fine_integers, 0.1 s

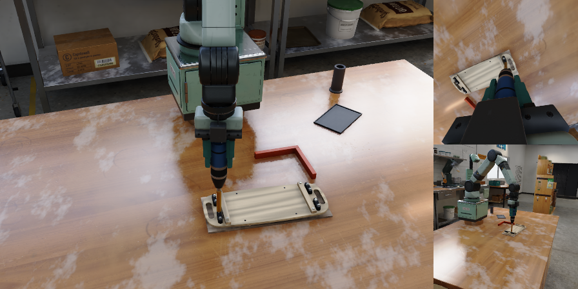R 463 -132 947, 1 0 -100, -34 -94 -1, 36. Camera 1178 -361 1541, -77 24 -59, 30 95 0
46267,-13156,94670,-30917,5362,-224,3624

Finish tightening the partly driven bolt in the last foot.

46322,-13167,94673,-30915,5361,-248,2676
